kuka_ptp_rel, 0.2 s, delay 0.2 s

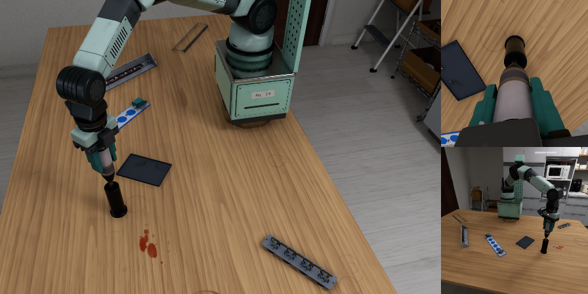R joints -23 59 32 65 -31 64 -79, 483 360 204, 0 0 -100, 71 71 0, 37. Camera 345 1025 859, -17 -70 -70, -98 22 2

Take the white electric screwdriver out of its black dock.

PTP_REL {A1 1.80, A2 -2.95, A3 0.12, A4 0.11, A5 1.56, A6 2.45, A7 0.90}
GRIP(25.6)
